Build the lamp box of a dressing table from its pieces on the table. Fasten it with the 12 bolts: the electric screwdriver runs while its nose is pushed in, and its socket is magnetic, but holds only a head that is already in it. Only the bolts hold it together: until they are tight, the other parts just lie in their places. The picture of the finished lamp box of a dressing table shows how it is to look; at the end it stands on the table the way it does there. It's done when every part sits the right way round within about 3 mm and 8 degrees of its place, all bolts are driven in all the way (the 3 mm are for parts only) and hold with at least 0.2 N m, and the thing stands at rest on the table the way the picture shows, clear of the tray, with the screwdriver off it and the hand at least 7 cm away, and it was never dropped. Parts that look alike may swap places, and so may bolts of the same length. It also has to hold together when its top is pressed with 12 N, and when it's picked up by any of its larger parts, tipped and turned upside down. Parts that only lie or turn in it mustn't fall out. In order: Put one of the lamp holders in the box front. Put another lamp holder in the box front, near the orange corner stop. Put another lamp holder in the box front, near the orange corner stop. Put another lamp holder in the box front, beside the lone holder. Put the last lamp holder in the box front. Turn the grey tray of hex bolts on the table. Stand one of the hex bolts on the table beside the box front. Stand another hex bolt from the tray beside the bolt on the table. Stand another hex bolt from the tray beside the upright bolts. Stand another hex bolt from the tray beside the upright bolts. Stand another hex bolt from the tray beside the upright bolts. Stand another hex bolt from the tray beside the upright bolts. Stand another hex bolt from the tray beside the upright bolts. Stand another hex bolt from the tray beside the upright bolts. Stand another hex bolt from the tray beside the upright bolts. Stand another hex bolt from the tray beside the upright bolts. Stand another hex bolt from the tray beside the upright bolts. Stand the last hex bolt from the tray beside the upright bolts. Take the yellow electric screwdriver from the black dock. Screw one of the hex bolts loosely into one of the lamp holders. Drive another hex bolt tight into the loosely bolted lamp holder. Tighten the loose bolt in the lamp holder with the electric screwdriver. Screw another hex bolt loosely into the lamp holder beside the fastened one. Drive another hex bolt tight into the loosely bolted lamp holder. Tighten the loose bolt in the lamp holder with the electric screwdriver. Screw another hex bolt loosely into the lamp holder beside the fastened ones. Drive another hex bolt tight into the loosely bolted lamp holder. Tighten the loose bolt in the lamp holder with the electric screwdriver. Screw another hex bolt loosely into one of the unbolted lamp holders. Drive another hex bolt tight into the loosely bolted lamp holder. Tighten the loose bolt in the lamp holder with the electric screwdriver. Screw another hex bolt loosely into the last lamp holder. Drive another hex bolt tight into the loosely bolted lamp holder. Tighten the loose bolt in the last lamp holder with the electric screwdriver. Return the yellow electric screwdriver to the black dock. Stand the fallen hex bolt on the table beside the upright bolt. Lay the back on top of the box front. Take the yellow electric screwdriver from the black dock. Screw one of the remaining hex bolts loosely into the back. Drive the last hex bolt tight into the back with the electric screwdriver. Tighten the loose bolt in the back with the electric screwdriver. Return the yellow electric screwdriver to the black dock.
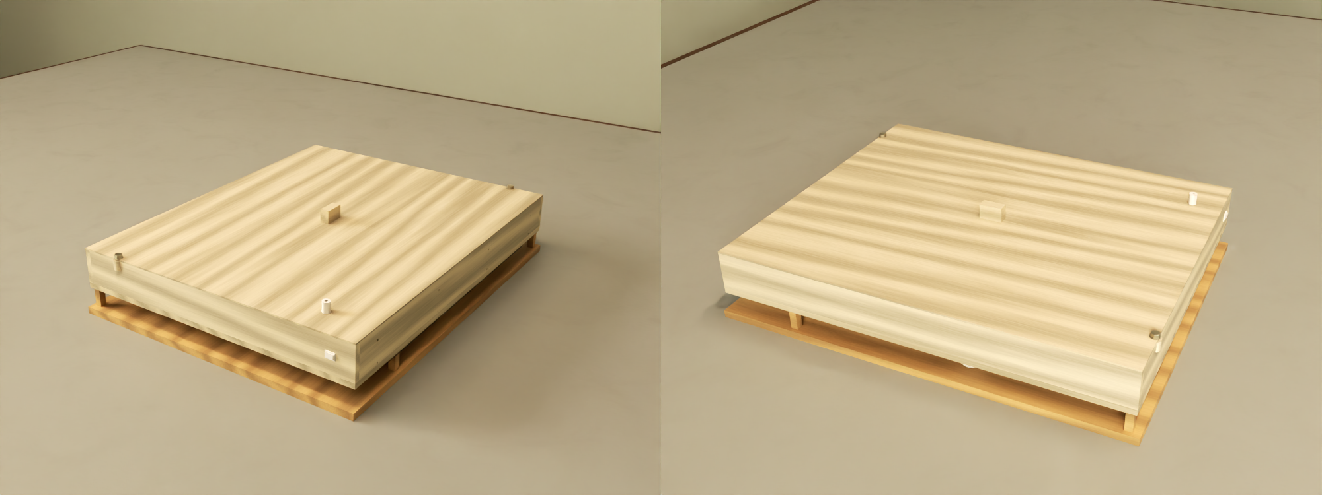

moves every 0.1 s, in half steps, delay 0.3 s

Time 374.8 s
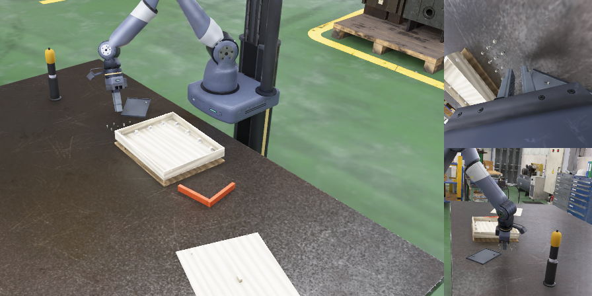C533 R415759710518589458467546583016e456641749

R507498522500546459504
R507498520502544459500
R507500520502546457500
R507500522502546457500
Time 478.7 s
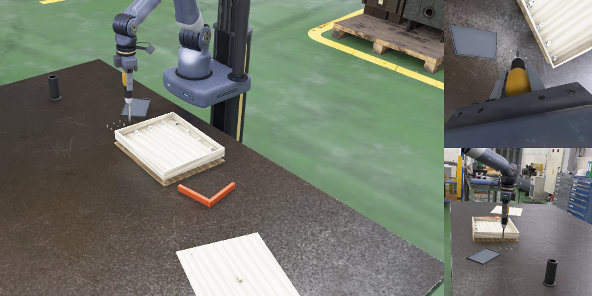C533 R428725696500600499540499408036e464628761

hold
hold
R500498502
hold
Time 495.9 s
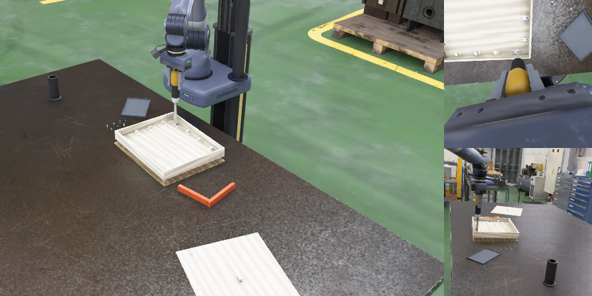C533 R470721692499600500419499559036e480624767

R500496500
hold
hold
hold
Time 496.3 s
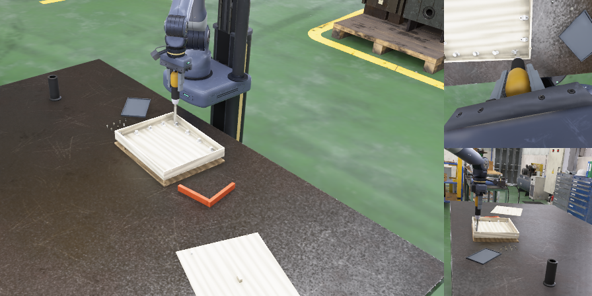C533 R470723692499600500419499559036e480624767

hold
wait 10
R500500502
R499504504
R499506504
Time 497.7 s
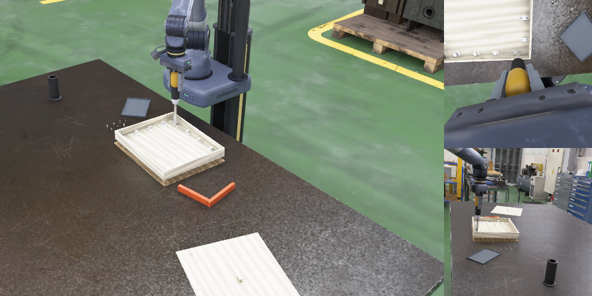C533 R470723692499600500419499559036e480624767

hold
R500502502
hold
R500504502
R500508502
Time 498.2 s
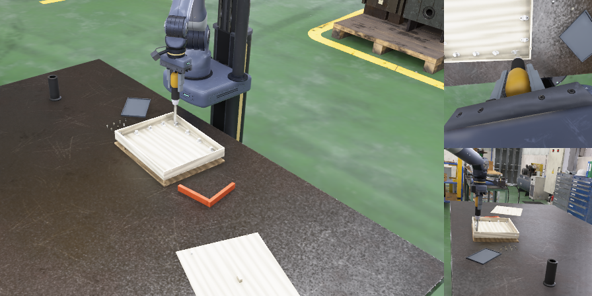C533 R470723692499600500419500559036e480624766

R500510502
hold
hold
hold
R500506502
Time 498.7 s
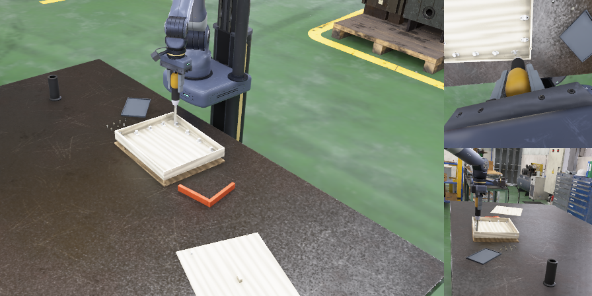C533 R470724692499600500419499559036e480625766

hold
hold
hold
hold
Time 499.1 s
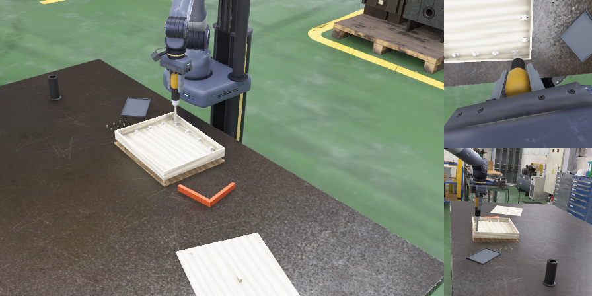C533 R470724692499600500419499559036e480625766

hold
hold
hold
hold
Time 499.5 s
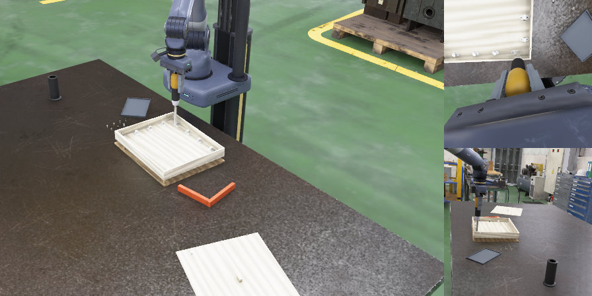C533 R470724692499600500419499559036e480625766

R500500502
R500496502
hold
hold
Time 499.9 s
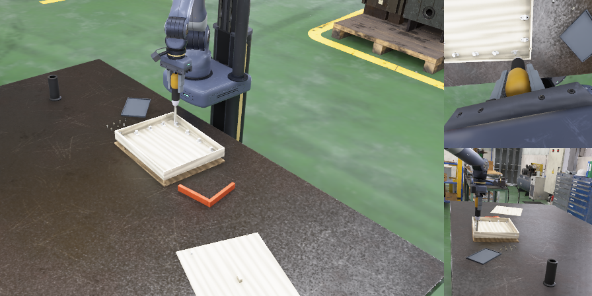C533 R470724692499600500419499559036e480625766

hold
hold
hold
hold
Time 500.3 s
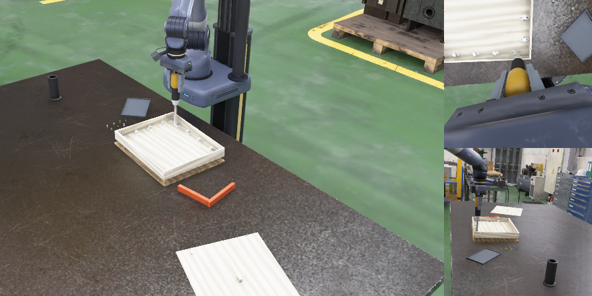C533 R470724692499600500419499559036e480625766

hold
hold
hold
hold
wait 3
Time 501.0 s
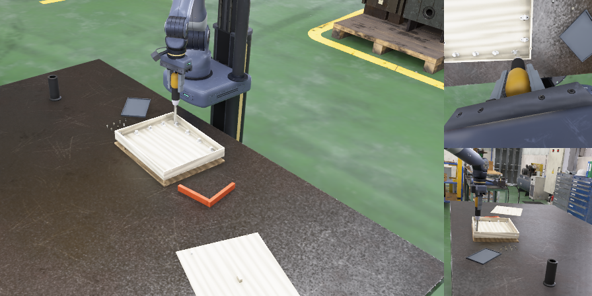C533 R470724692499600500419499559036e480624766

hold
hold
hold
R498504501
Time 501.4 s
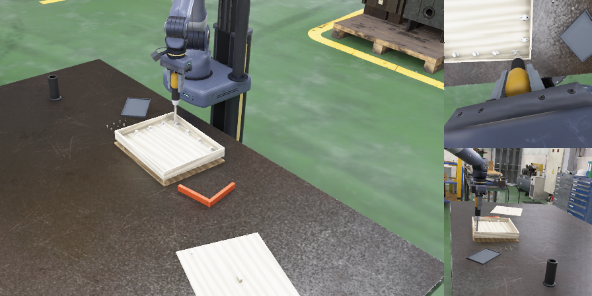C533 R470724692499600500419499559036e480624766

R500506502
R500508502
R500508502
R500508502
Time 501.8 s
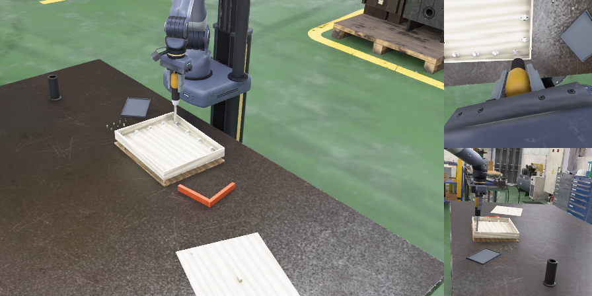C533 R470724692499600500419499559036e480625766

hold
hold
hold
hold
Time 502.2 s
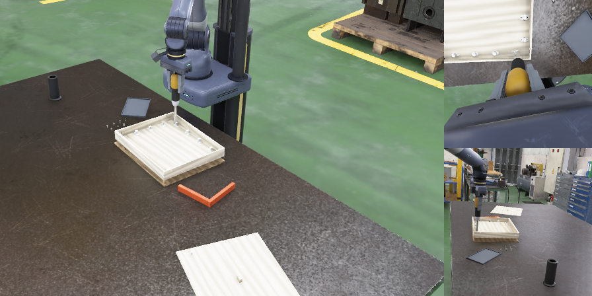C533 R470724692499600500419499559036e480625766

hold
hold
hold
hold
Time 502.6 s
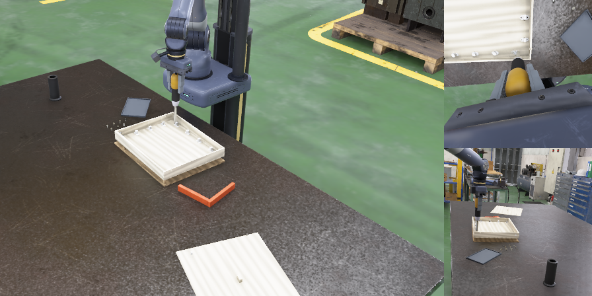C533 R470725692499600500419499559036e480625766

hold
hold
hold
hold
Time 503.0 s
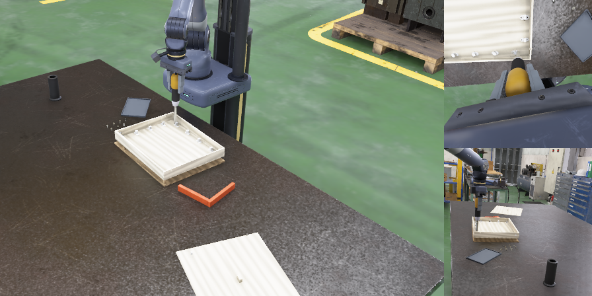C533 R470725692499600500419499559036e480625766

hold
hold
hold
hold
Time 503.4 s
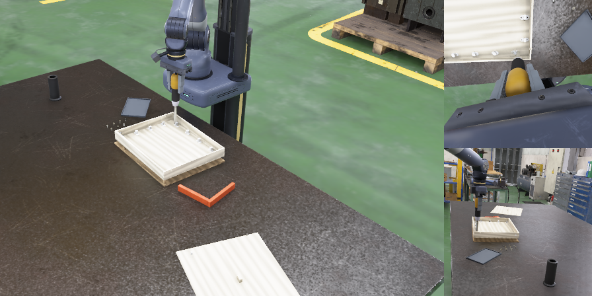C533 R470725692499600500419499559036e480625766

hold
hold
hold
hold
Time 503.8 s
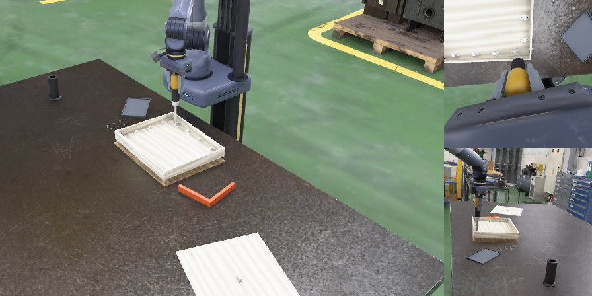C533 R470725692499600500419499559036e480625766

hold
R500502502
R500500502
R500498502
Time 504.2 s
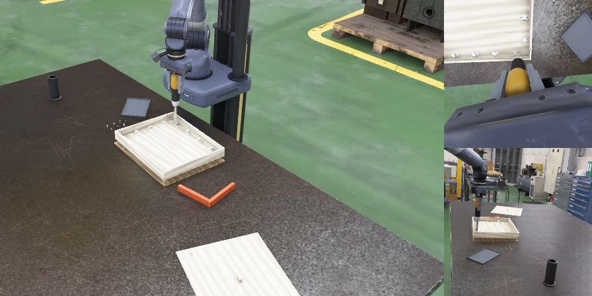C533 R470725692499600500419499559036e480625766

R500496502
R500496502500496500500
R500498502500490500500
R500496502500490500500
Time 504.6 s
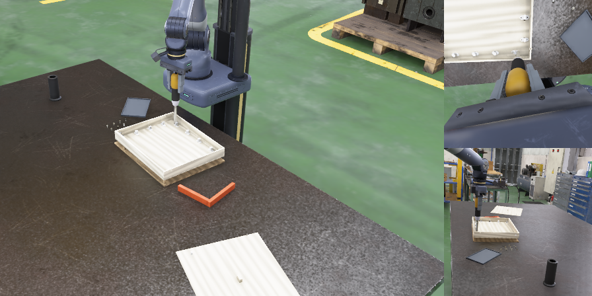C533 R470724692499600500419499559036e480625766

hold
R500494502
R500492502
R500490502
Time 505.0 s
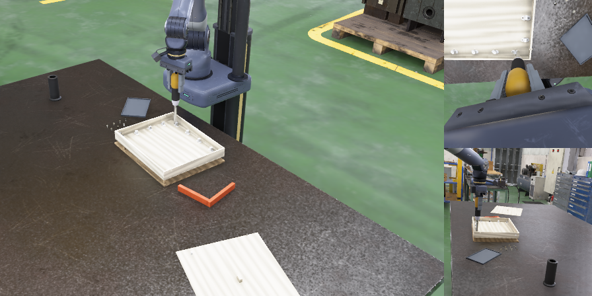C533 R471724692499600500416499555036e480625766

hold
hold
hold
hold
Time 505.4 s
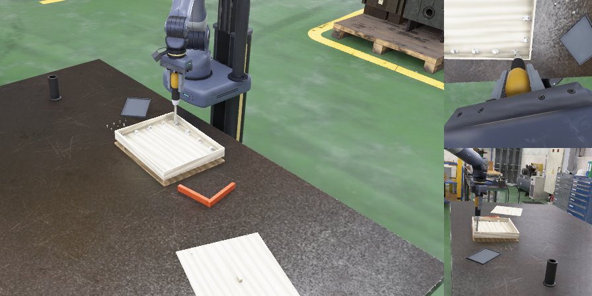C533 R471723692499600500416499554036e480624766

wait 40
R497488503
R499478504
R503480497
R511488490
R512494484
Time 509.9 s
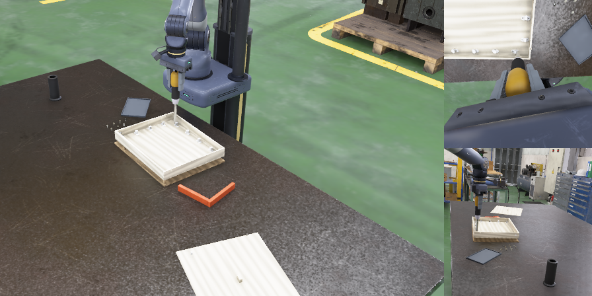C533 R470722692499600500416499554036e480624767

R512496484
R508500492
R502504499
R500506502
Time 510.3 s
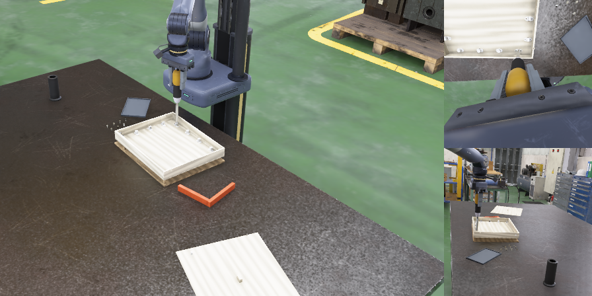C533 R472720690499600500416499554036e480624766

R498504501
R500504502
R500504502
R500504502
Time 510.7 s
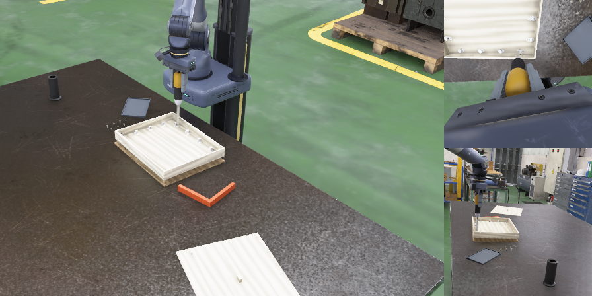C533 R473721689499600500416499554036e481625764

R499502504
R499504504
R500506502
R498508501
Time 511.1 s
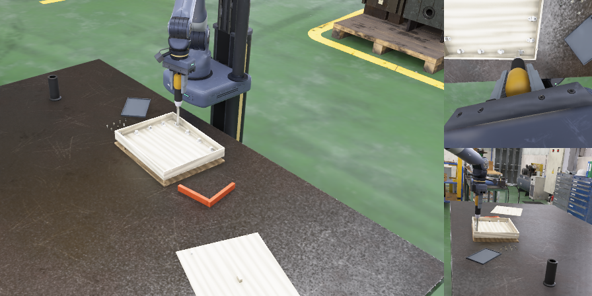C533 R473723689499600500416499554036e480625764

R498508501
R500508502
hold
hold
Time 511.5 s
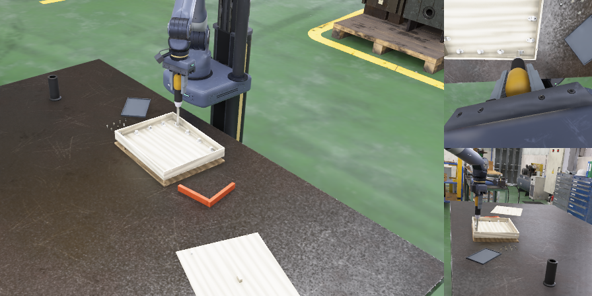C533 R473723689499600500416499554036e480625763

hold
hold
hold
hold
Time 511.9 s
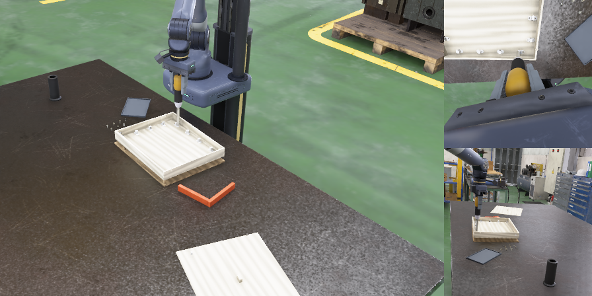C533 R473724689499600500416499554036e480626763

hold
hold
hold
hold
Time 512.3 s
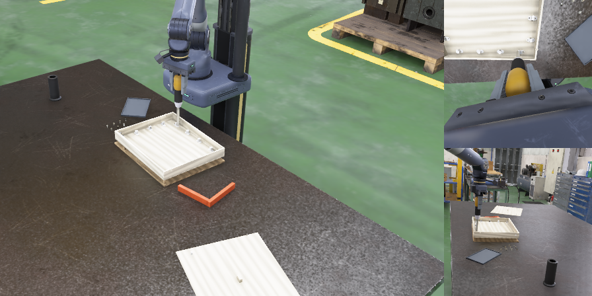C533 R473724689499600500416499554036e480626763

hold
hold
hold
hold
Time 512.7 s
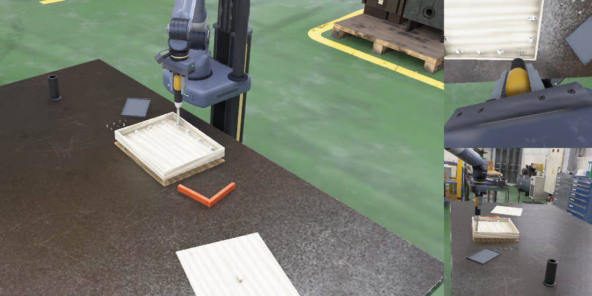C533 R473724689499600500416499554036e480626763

hold
hold
hold
hold
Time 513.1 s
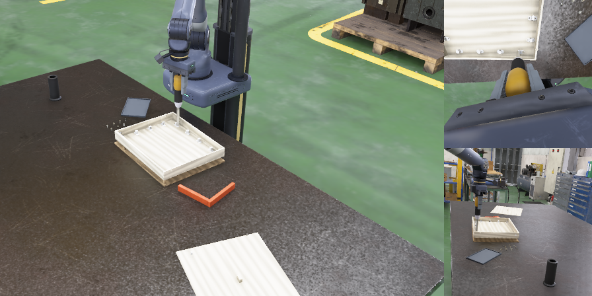C533 R473724689499600501416499554036e480626763

R500506502
R500510502
hold
hold
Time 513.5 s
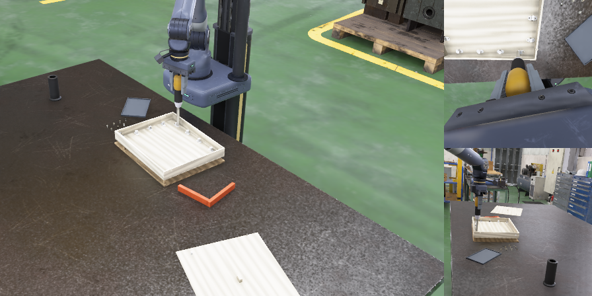C533 R473724689499600500416499554036e480626763

hold
hold
hold
hold
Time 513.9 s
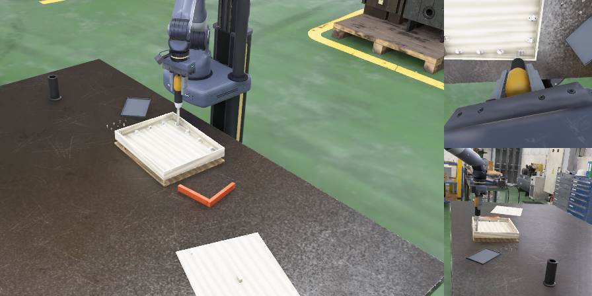C533 R473724689499600500416499554036e480626763

hold
hold
hold
hold
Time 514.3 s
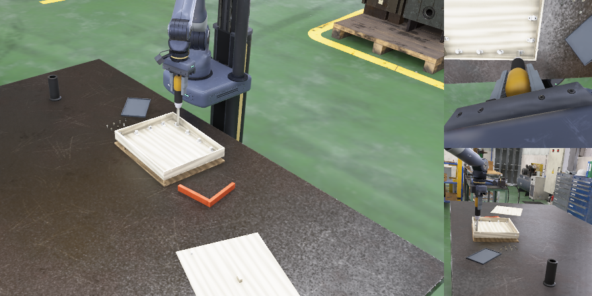C533 R473724689499600500416499554036e480626763

hold
hold
hold
hold
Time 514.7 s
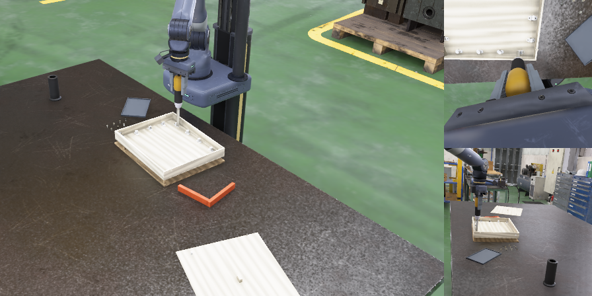C533 R473725689499600500416499554036e480626763

hold
hold
hold
hold
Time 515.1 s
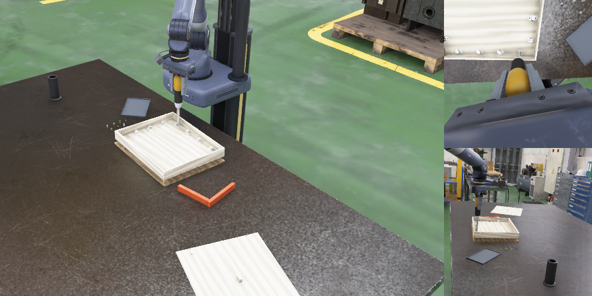C533 R473725689499600500416499554036e480626763

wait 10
R498502501
R498500501
R500498502
R500496502
R500498502498496500500
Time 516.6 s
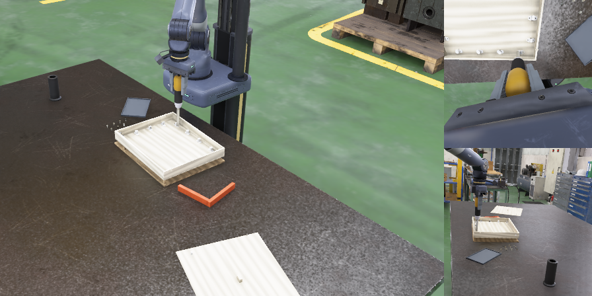C533 R473724689499600500416499554036e480626763

R500498502498490500500
R500496502500492500500
R500494502500496500500
R500492502
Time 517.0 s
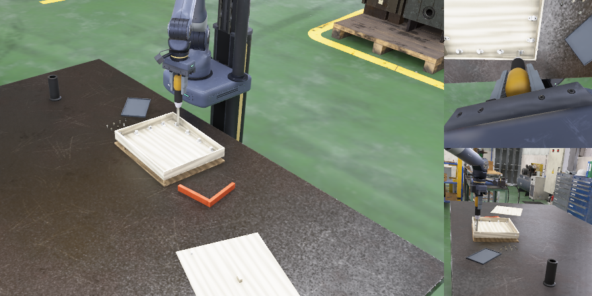C533 R473724689499600500415499553036e480626763

hold
R498492501
hold
hold
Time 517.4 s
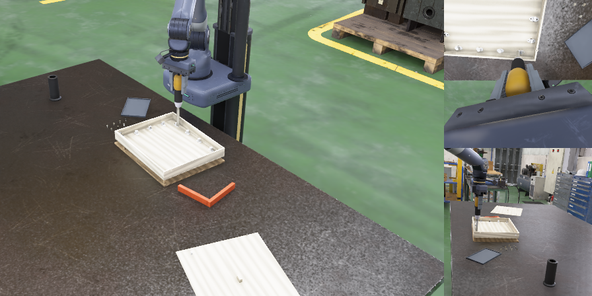C533 R473724689499600500413499550036e480625764

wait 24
R500494502
R500488502
R501480502
R499468504
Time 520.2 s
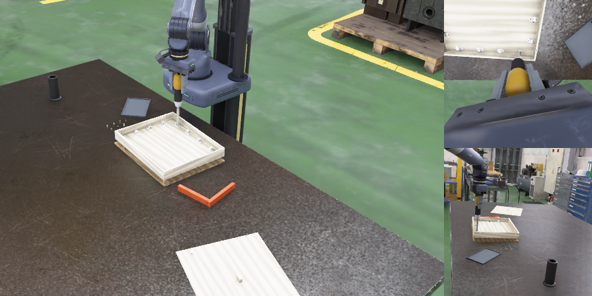C533 R473723689499600500413499550036e480625764

R495452503
R482444500
R451452498
R420464497
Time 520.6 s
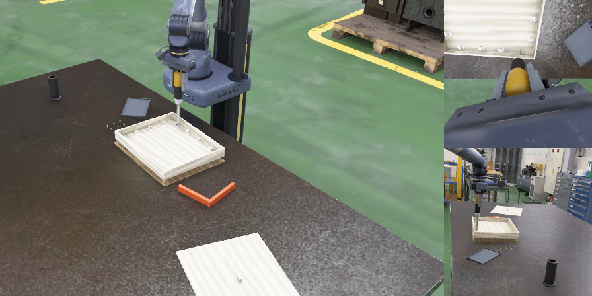C533 R473720689499600500413499550036e481625765

R406486496
R402502495
R402510495
R399514494
